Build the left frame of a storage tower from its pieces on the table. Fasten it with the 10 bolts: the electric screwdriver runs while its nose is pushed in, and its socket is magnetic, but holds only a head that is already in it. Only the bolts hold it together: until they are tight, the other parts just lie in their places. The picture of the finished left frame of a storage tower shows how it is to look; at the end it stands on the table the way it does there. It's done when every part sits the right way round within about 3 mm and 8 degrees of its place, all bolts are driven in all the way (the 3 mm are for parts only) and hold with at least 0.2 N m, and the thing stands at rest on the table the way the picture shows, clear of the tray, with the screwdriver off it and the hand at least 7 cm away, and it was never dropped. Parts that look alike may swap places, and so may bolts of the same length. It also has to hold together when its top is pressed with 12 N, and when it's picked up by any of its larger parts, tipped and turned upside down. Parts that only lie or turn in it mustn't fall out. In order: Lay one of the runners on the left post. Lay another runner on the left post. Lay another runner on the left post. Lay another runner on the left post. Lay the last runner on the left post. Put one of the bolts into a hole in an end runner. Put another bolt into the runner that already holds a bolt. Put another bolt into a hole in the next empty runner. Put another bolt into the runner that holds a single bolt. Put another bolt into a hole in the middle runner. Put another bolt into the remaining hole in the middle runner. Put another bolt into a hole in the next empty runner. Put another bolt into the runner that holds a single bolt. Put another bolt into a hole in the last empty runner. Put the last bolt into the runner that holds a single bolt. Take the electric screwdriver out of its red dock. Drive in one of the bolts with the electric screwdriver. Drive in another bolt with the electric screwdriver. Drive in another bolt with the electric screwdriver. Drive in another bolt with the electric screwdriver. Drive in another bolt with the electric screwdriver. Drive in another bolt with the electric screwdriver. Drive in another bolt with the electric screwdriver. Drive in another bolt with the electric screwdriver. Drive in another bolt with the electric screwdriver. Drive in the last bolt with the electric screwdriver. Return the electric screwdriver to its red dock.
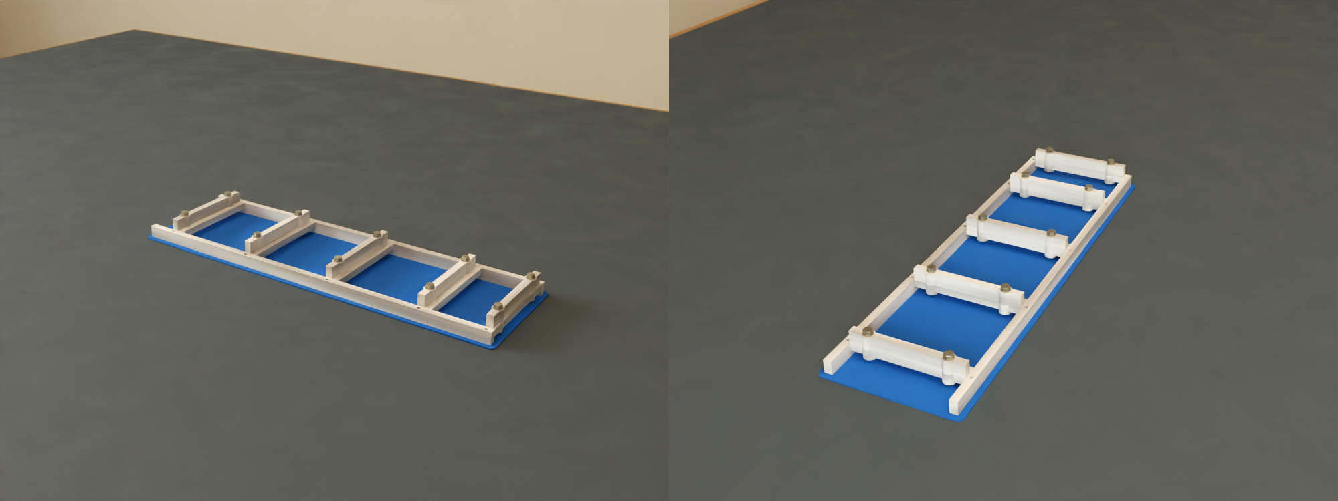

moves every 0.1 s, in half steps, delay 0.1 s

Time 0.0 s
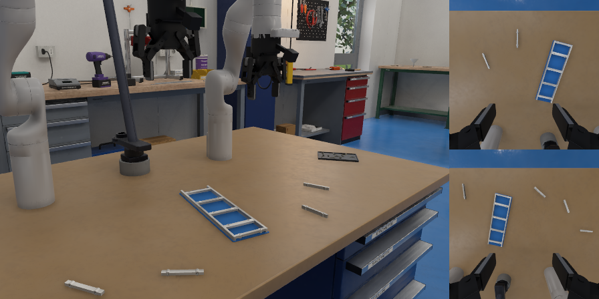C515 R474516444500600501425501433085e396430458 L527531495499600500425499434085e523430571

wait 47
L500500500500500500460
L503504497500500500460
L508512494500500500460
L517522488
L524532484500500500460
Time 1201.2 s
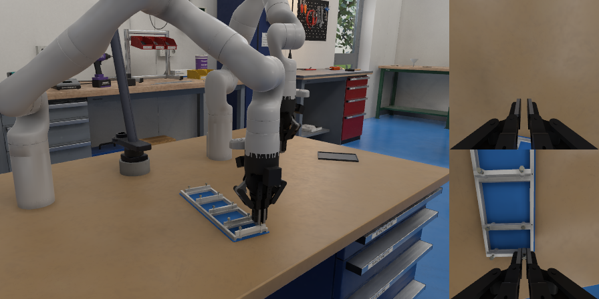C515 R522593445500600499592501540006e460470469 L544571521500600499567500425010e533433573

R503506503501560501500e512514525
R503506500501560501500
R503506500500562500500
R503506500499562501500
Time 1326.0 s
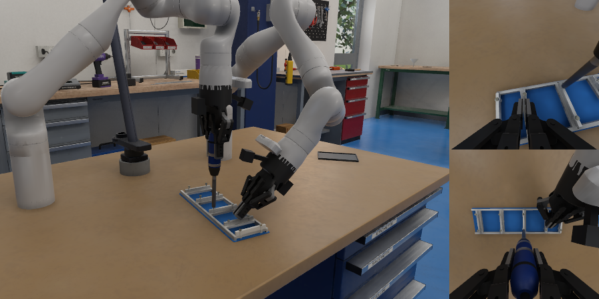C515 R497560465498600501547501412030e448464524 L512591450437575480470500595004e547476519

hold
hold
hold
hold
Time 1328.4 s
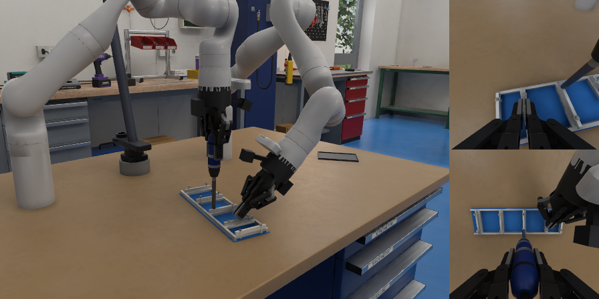C515 R497560465499600500547501412030e448465524 L512591450437575480470500595004e547476519

R500512500
hold
hold
hold
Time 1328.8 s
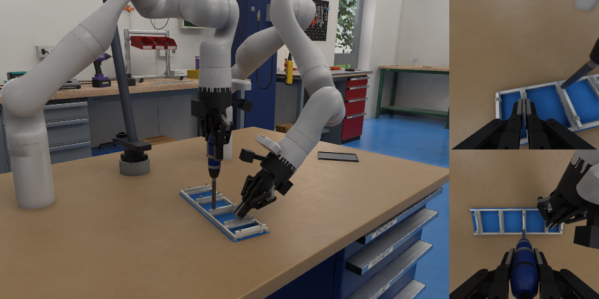C515 R497561465499600500547501412030e448465524 L512591450437575480470500595004e547476519

hold
R500510500
hold
hold
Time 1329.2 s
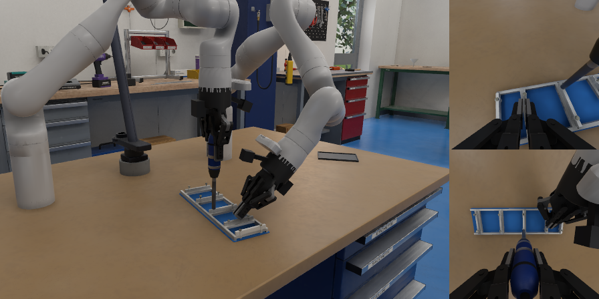C515 R497561465499600500547501412030e448465524 L512591450437575480470500595004e547476519

R500510500
hold
hold
hold
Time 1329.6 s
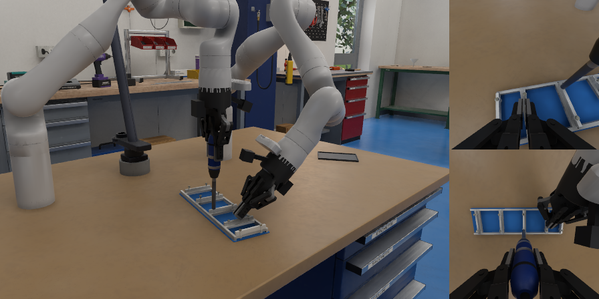C515 R497561465499600501547501412030e448465524 L512591450437575480470500595004e547476519

hold
R500512500
hold
hold
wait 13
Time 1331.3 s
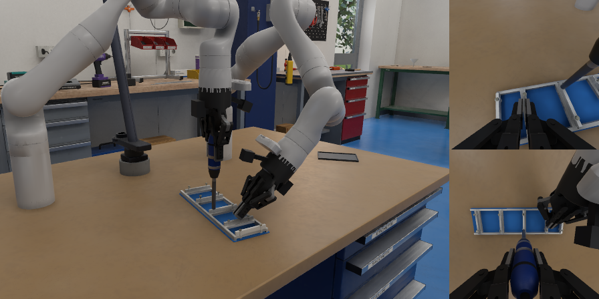C515 R497561465499600501547501412030e448465524 L512591450437575480470500595004e547476519

hold
L501504501
L501506501
R500510500 L501510501
R499506501 L500508500
R500498500 L500510500
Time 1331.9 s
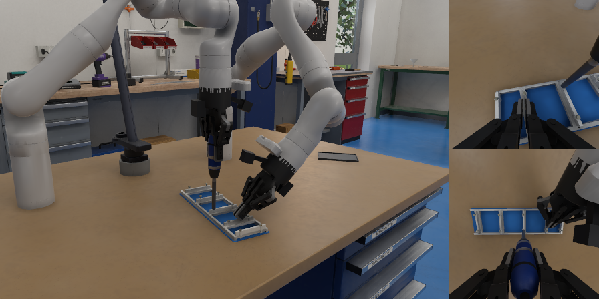C515 R497561465499600500547501412030e448465524 L512592450436575480470500595004e548476519

R500488500
R500480500
R497472503 L500508500
R493472513 L500502500
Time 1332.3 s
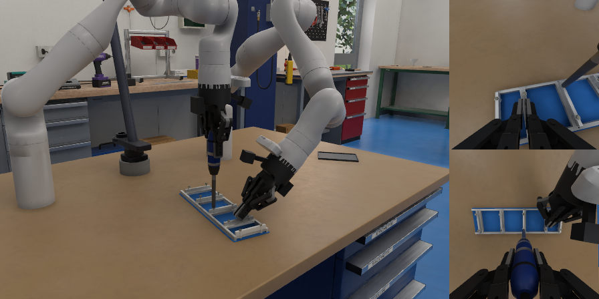C515 R497558465499600500547500412030e447464524 L512592450436574480470500595004e548476519

R485482525 L497496503
R480490536e474494530 L490488513
R476496543 L485484525
R475500547 L480490536
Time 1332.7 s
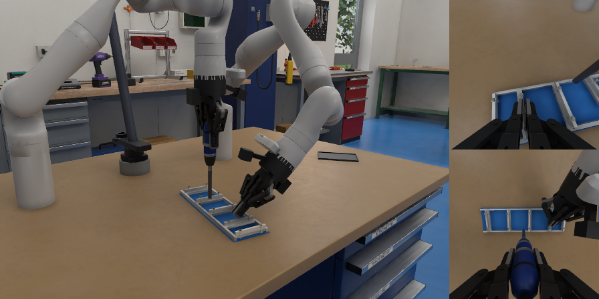C515 R494555471499600500547500412030e442461527 L510591452436575480470500595004e547475520

R476500543 L477500545
R477500539 L473502549
R481502532 L477500547
R489504520 L479500543
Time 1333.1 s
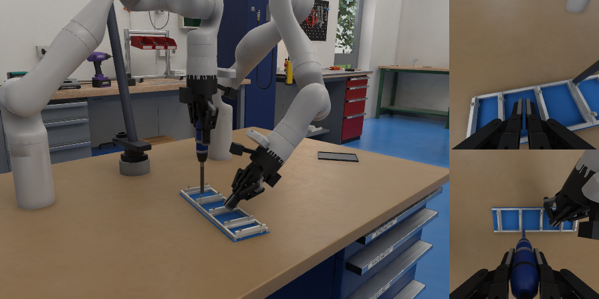C515 R489555480499600500547500412030e435459535 L506590461437575480470500595004e547469524

R496506510 L483502533
L491504519
L496506507
hold
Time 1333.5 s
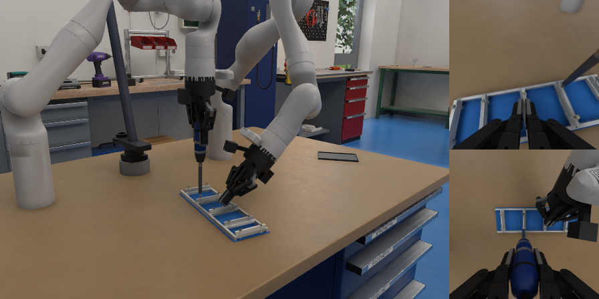C515 R488556482499600500547501412030e433459537 L503591467437575480470500595004e548466527

R500498500
hold
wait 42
R500502500
R500504500
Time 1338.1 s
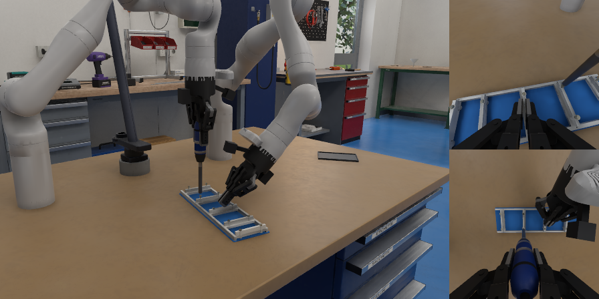C515 R488556482499600500547501412030e433459537 L503591467437575480470500595004e548466527

R499506501
R501506501
R501506501
R500506500
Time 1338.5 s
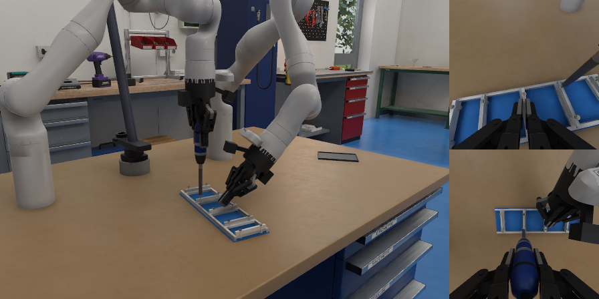C515 R488558482499600500547501412030e434460537 L503591467437575480470500595004e548466527

R499506499
R499510499
R499514499
R500514500
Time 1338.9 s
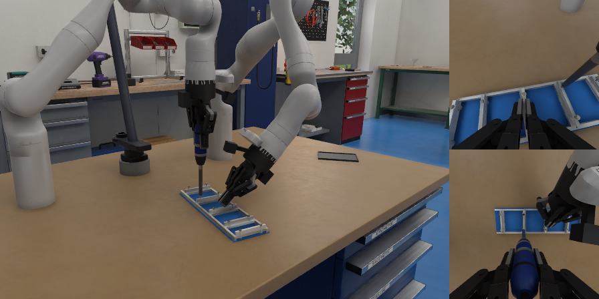C515 R488558482499600500547501412030e434460537 L503591467437575480470500595004e548466527

R499512501
R499512501
hold
hold
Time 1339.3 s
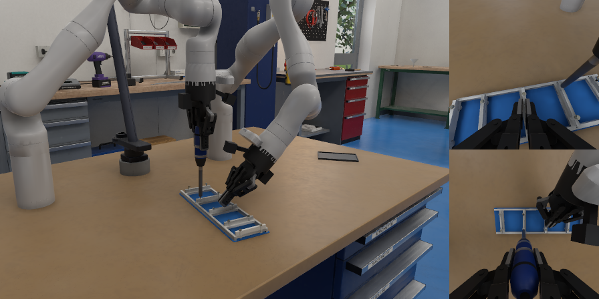C515 R488559482499600500547501412030e434460537 L503591467437575480470500595004e548466527

hold
hold
hold
R499510501
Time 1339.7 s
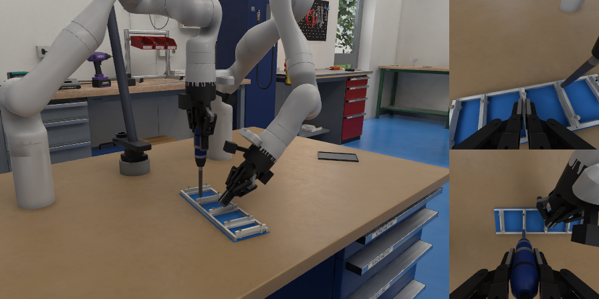C515 R488559482499600500547501412030e435460537 L503591467437575480470500595004e548466527

hold
hold
hold
hold
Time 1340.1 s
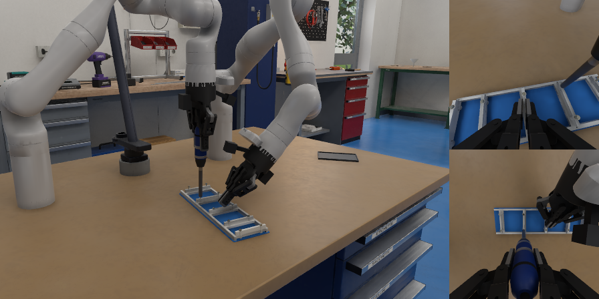C515 R488560482499600500547501412030e435460537 L503591467437575480470500595004e548466527

hold
hold
hold
hold
